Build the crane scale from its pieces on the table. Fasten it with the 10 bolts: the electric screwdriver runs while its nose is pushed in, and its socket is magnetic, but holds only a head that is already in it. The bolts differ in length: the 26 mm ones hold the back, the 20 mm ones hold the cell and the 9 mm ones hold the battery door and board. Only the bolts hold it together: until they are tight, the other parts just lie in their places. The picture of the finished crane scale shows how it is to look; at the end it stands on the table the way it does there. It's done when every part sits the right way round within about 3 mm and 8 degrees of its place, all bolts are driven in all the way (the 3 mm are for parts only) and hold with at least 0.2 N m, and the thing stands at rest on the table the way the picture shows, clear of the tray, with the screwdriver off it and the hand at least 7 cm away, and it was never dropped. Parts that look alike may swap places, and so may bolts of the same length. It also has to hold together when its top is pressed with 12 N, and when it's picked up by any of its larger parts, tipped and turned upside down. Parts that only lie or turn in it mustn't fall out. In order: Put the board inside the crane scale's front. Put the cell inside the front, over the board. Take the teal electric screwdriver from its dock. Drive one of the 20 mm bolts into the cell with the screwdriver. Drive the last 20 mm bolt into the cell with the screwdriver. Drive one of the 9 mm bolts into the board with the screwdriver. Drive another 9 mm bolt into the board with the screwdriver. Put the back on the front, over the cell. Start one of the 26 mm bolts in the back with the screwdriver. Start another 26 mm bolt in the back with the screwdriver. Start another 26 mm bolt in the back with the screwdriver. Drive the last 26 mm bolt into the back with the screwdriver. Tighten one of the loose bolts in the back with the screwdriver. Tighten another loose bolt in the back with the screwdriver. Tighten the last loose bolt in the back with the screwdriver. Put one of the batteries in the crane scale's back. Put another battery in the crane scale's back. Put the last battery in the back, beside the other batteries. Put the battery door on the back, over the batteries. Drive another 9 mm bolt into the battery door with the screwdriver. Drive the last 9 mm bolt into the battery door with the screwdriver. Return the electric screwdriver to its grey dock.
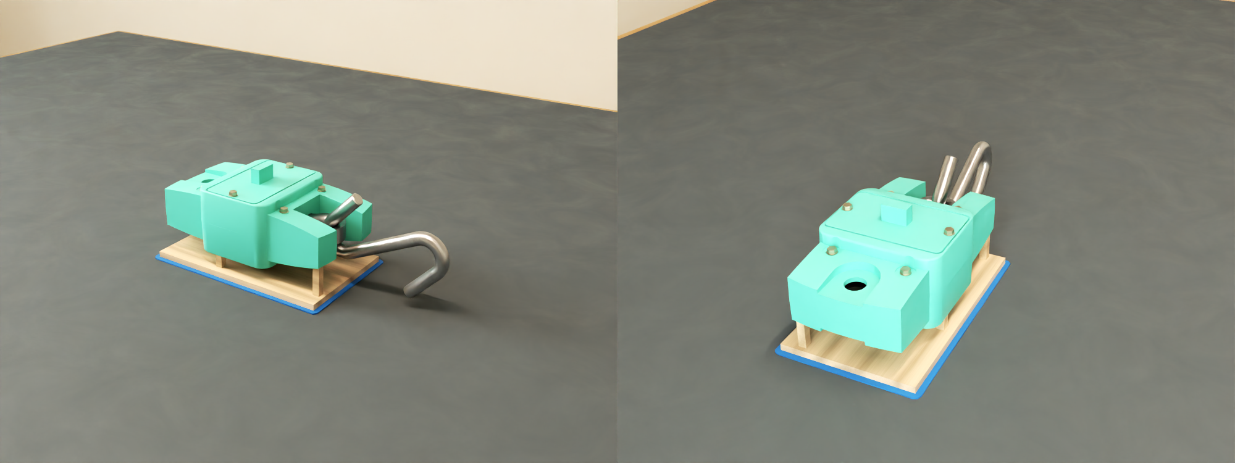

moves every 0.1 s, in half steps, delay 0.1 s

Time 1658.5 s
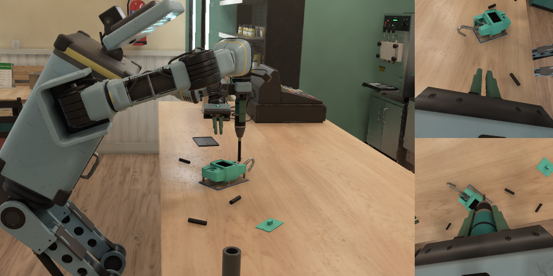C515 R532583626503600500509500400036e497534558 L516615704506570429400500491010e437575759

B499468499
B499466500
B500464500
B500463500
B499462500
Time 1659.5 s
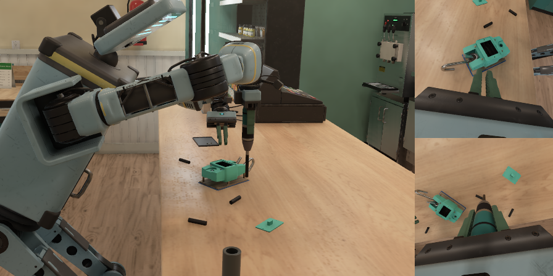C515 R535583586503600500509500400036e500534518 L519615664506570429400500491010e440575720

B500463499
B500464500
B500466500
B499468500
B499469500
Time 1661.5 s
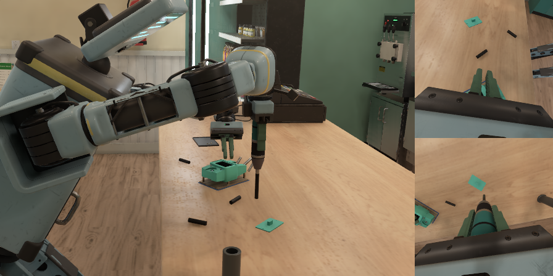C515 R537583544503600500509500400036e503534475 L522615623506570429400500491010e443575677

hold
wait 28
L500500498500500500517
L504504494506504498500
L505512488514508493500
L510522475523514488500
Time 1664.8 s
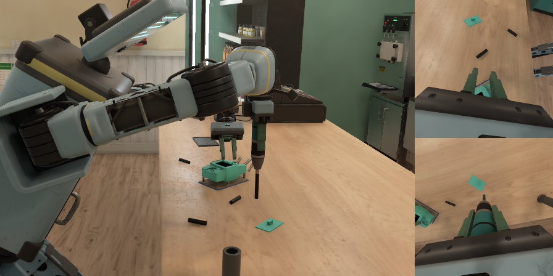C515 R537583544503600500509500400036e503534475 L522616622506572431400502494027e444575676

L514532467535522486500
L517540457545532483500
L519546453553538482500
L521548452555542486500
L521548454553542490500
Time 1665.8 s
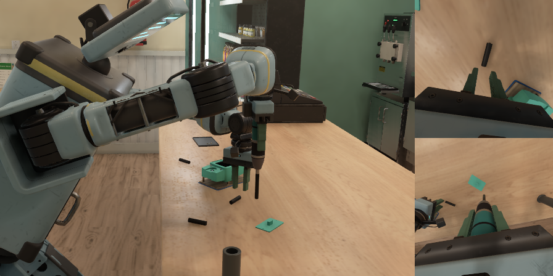C515 R537583544503600500509500400036e503534475 L531635602500600498416501555027e473577655

L500500498502502500500
hold
hold
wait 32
L500502500
hold
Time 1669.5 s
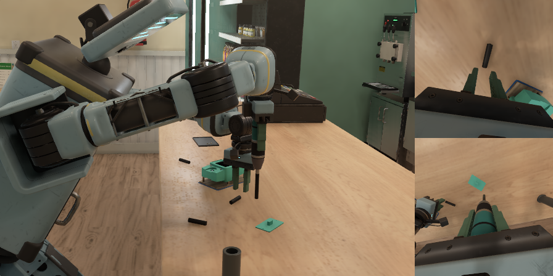C515 R537583544503600500509500400036e503534475 L531636602500600500417500556027e475577654

L500504498
L498506498500498500500
L498508498
L498510496
L498512496
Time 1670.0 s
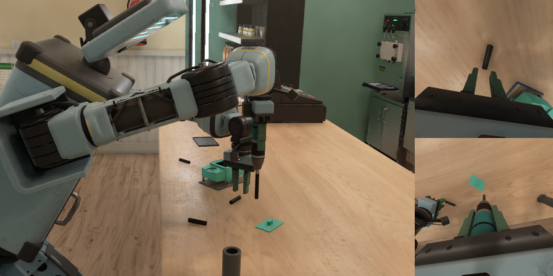C515 R537583544503600500509500400036e503534475 L531637601500600500417500556027e475578654

L498514498500498500500
L500516500
L500516500
L500512500
L500508498
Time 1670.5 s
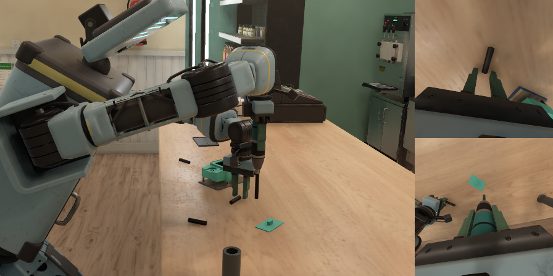C515 R537583544503600500509500400036e503534475 L531641601500600500416500555027e475580653

L502504498
hold
L500500500
L498500500500500500493
hold
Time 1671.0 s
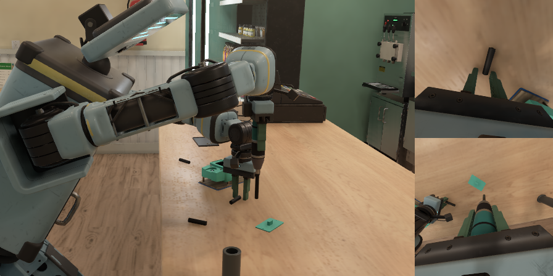C515 R537583544503600500509500400036e503534475 L531642601500600500416500555027e475580653

L500500500500500500493
L500500500500500500493
L500500500500500500493
hold
L500500500500500500495
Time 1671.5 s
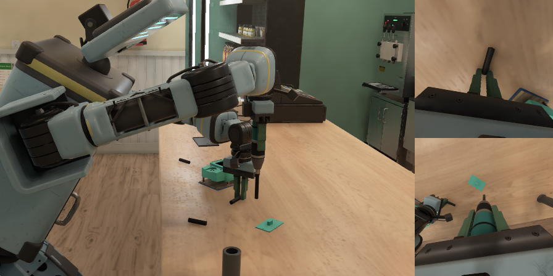C515 R537583544503600500509500400036e503534475 L531642601500600500416500555012e475580653

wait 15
L500494500
L500488500
L500474500
L500462500500502500500
L500454504498512500500
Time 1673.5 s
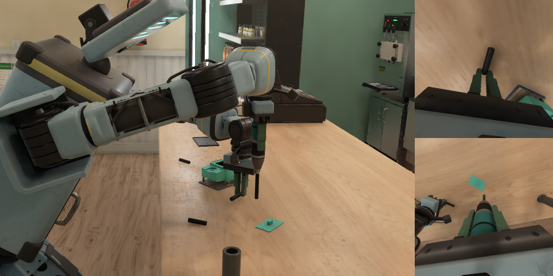C515 R537583544503600500509500400036e503534475 L531638601500600500416500555012e475579653

L499450512496526498500e491472517
L494450525496546494500
L493448537493564490500
L491454543495576488500
L493456543495580486500
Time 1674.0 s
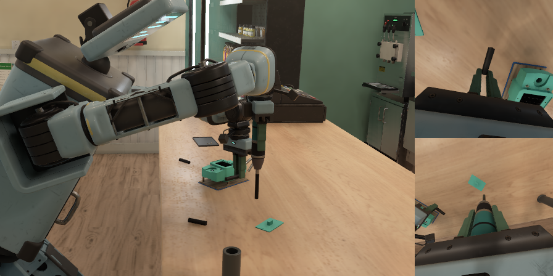C515 R537583544503600500509500400036e503534475 L530624607505600495446507584012e470573659

L495466544497582484500e459480539
L496476550499584484500
L492486559499582482500
L489492565501582480500
L487498565502580478500
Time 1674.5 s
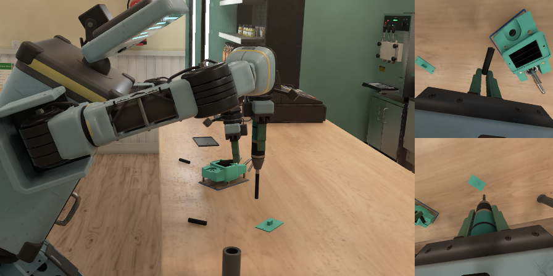C515 R537583544503600500509500400036e503534475 L528617621514598485522511597012e458569670

L486498561502576478500e442490530
L490500551505562482500
L493504537503546486500
L498510522501526492500
L501508510502510496500
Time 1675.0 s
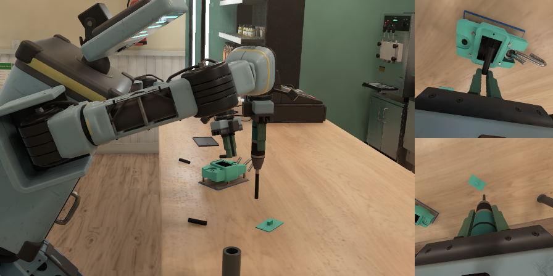C515 R537583544503600500509500400036e503534475 L525618634520596478573501569012e444568677

L500506502
L500504498
hold
hold
hold
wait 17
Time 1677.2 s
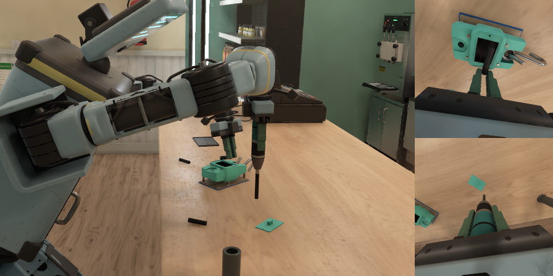C515 R537583544503600500509500400036e503534475 L526619635520596479574500567012e444568677

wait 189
L498502500
L494506498
L492510499500498502500
L490514499
L492516499
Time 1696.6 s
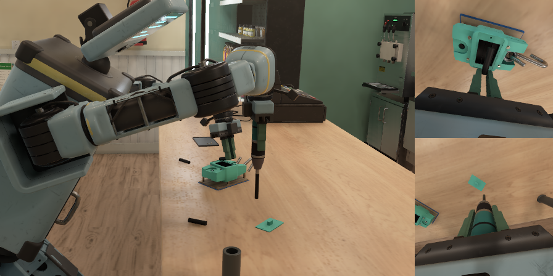C515 R537583544503600500509500400036e503534475 L525620635520596479574500568012e443568677

L496518500
L498516502
L498512502
L496506502500498500500
L494502504
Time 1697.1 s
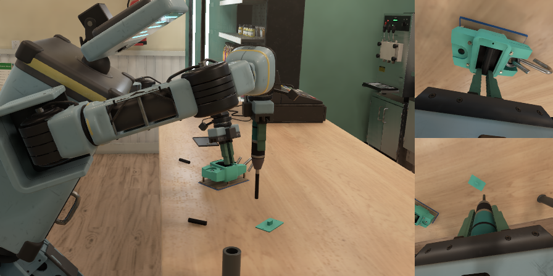C515 R537583544503600500509500400036e503534475 L524624635520596479573500568012e442569678

hold
hold
hold
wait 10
L494502504500500502514
L494502504500500502507
